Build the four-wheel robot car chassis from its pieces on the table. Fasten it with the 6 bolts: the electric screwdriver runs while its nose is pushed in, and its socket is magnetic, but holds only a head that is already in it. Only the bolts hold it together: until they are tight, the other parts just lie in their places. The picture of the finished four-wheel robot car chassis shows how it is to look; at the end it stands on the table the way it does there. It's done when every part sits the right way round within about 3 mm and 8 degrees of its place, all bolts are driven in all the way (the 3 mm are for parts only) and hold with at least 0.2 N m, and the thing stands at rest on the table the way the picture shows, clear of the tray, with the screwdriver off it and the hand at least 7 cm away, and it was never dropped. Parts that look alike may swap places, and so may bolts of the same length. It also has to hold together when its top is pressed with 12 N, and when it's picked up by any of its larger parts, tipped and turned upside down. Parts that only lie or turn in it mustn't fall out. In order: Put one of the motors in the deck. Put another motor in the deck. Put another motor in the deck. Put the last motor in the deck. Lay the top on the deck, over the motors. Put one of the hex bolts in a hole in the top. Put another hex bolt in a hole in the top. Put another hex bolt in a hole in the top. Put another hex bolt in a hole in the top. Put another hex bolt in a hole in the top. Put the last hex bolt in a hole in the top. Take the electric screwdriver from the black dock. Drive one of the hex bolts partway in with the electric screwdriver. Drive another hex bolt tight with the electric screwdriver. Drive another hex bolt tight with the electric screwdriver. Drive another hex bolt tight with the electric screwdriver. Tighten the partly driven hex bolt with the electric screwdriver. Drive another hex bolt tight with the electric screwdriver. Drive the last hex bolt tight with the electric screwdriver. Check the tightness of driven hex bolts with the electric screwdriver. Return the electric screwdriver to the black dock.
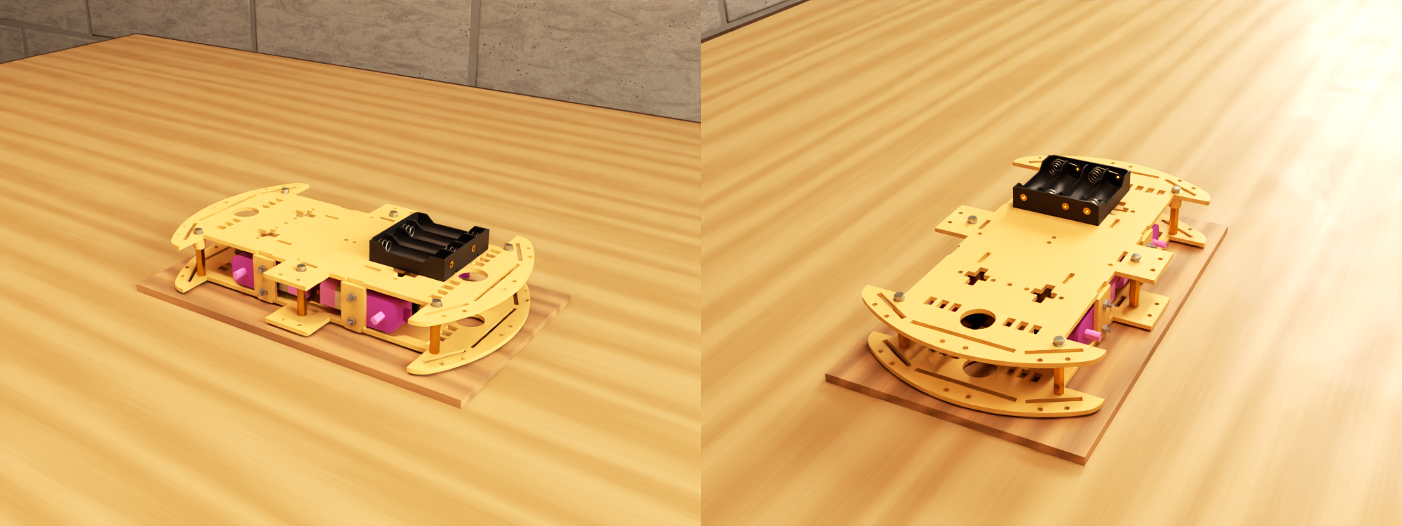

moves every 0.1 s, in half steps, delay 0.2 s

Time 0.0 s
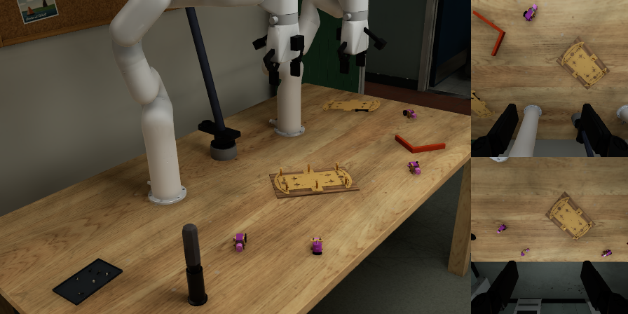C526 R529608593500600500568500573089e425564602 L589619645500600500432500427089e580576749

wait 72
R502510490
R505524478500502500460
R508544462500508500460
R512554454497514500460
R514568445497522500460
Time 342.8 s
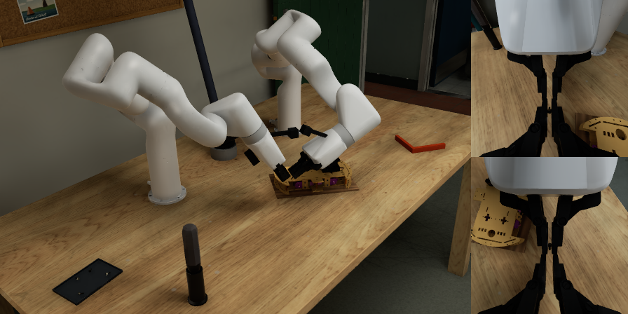C526 R522671571547587515530500405010e398581570 L534673574417550475471500596005e530594667

R411504449503502500500e399566544 L532494517501502494500
R407510450505506503500 L546498527502504483500
R411512451509514508500 L550506536503506475500
R423512460513522510500 L553508539502508467500
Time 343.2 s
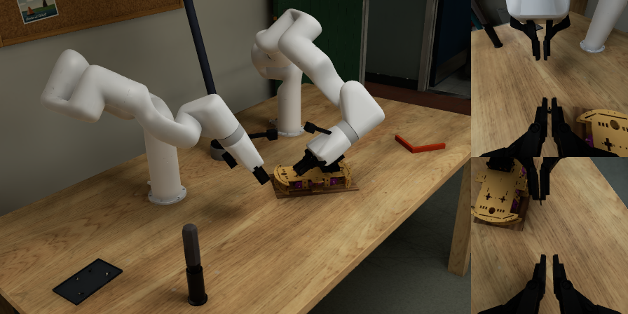C526 R505670561548587515527501404010e377594579 L540672578420554476472501596005e530593668

R434510464517530512500 L555510542504512463500e477492513
R445510470517534512500 L555510542505514462500
R454506476517532512500e494496533 L555514542507514461500
R457506476517532512500 L557512541507514461500
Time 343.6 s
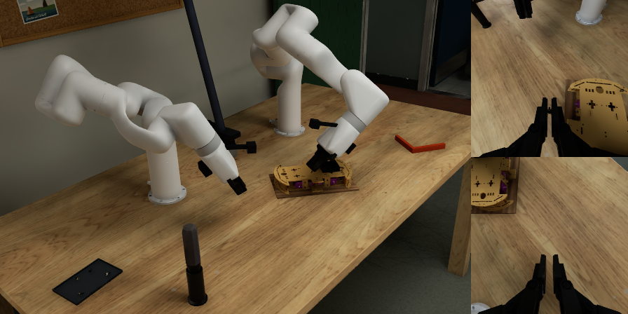C526 R490672553545588515508513401010e371597591 L551674587434573482480505598005e526591671

R457504476516534513500 L560510541507514461500
R457506479516534513500 L561510543508514462500e468506508
R457508476515534511500 L560510541508514462500
R457510476515532511500e506488521 L555514542509514464500
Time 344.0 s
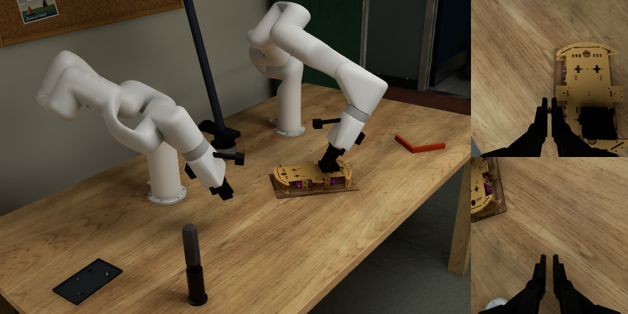C526 R482673549541590516486523404010e371596596 L562676594451587490490506599005e522590673

R457508476515532511500 L550516536507512468500
R456506474515534511500 L540522530507510476500
R458506477515532511500 L527524517504506486500
R457506476515534511500 L515526509
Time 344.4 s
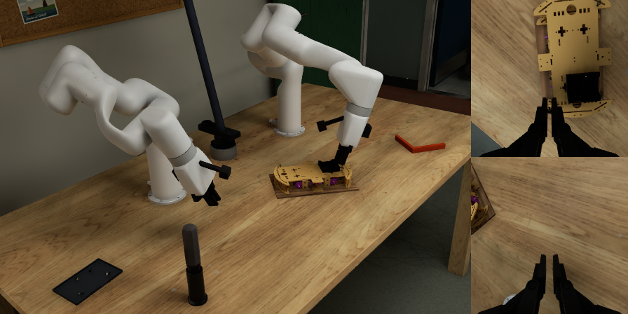C526 R473675544538591516461531413010e372594601 L573678602473596498500502600005e516592675

R457506476513534513500 L504522502
R458506477513534513500 L501518502
R457504476512532511500e515484509 L498514501
R457506476512534511500 L497512500
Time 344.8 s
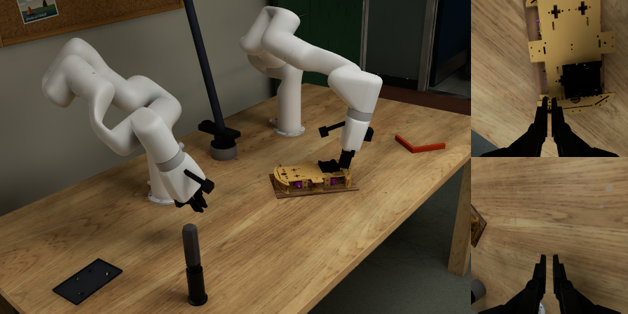C526 R463677538534593516436535432010e377588606 L576684604477597500502500600005e515594673

R457504476512534511500 L497510497
R458506477512534511500 L500506497
R454506473512536511500 L502502499
R458508477512534511500
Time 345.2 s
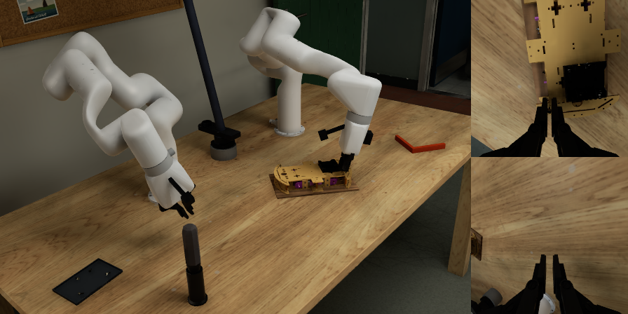C526 R454678533531594516418534453010e381584607 L576686604476597500502500600005e515595673

R457506476510534512500e520482496
R457506479510534512500
R454506476510536512500
R457506476509534511500
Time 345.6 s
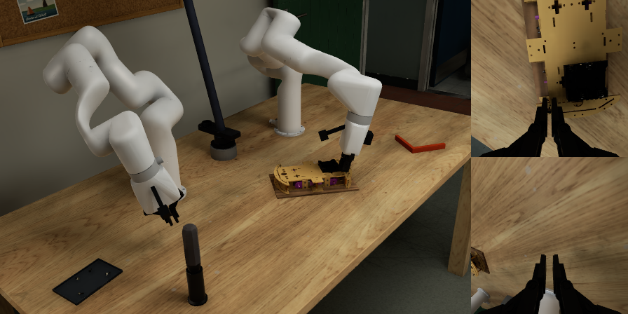C526 R445679528527595516407530478010e385580607 L576686604476597500502500600005e515595673

R456506474507534512500
R458506477507534512500
R458506477507536512500
R457506476509536511500
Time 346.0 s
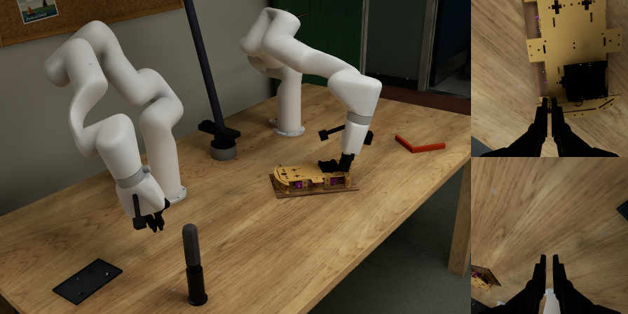C526 R436680523523596516403523504010e391575604 L576686604477597500502500600005e515595673

R454504476507536512500e524486483
R454504476507536512500
R458506477506534511500
R457508473506536511500
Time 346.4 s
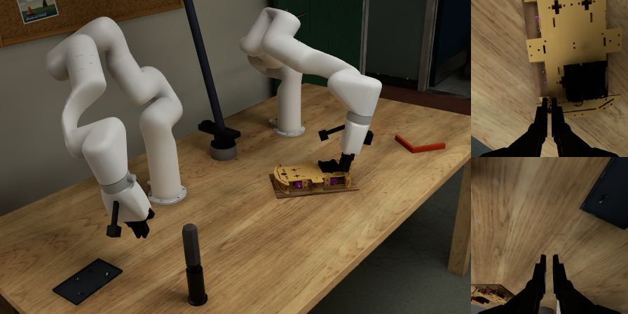C526 R427681519520597516405515528010e396573602 L576686604477597500502500600005e515595673

R453510474507536512500
R447510471505534512500
R446512469503530510500
R449518469504524507500
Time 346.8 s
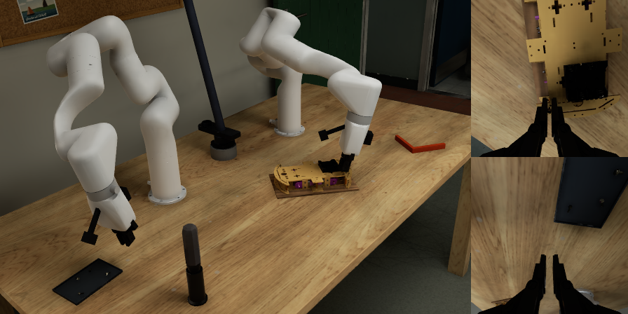C526 R418683514516597517415505552010e401570596 L576686604477597500502500600005e515595673

R464522478501514504500
R474530488500506503500
R492530494
R497526497
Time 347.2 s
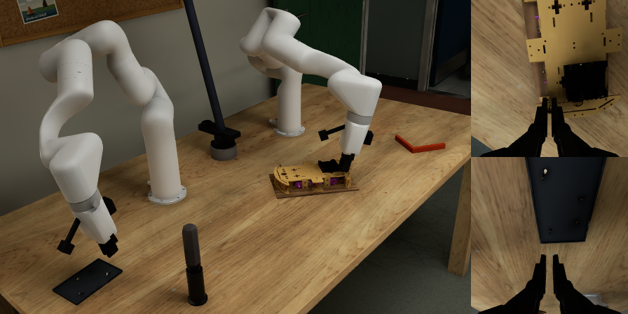C526 R408687508515598516423501564010e400572590 L576686604477597500502500600005e515595673

R499520498
R500516500
R500512500
hold
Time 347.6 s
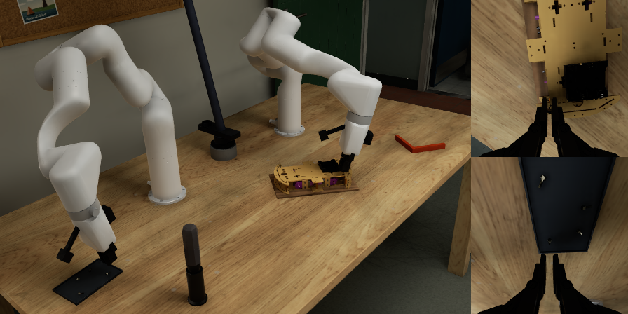C526 R408693508514598516423501564010e396575587 L576686604476597500502500600005e515595673

R500500500
hold
hold
hold
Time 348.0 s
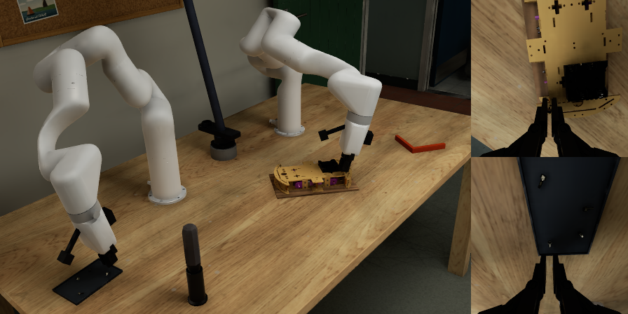C526 R408693508514598516423501564010e395575587 L576686604476597500502500600005e515595673

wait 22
L500502500
L500506500
L500508500
L500508503
L501506502
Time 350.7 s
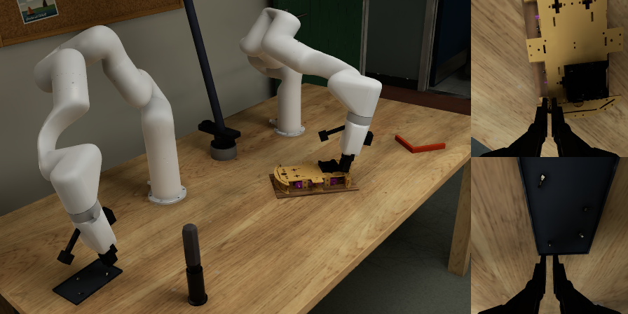C526 R408693508514598516423501564010e395575587 L576687604476597500502500600005e515595672

L500506500e495508497
hold
L500504500
hold
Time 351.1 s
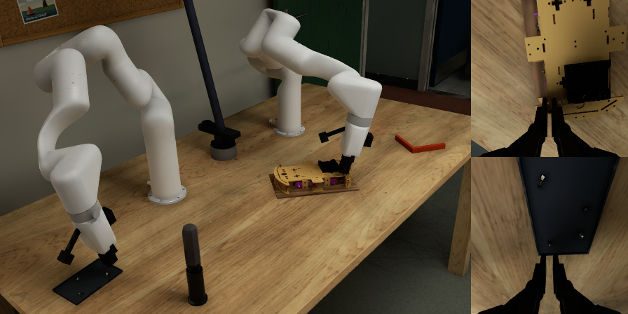C526 R408693508514598516423501564010e395575587 L576688604477597500501500600005e514596672

L500500500
L500502500
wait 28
L500502503
hold
hold
hold
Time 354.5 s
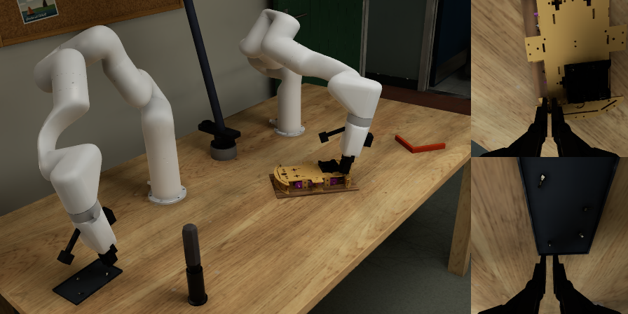C526 R408693508514598516423501564010e395575587 L576688604477597500502501600005e514596672

hold
L498502501
hold
L498504501
hold
L501502502
L500500500
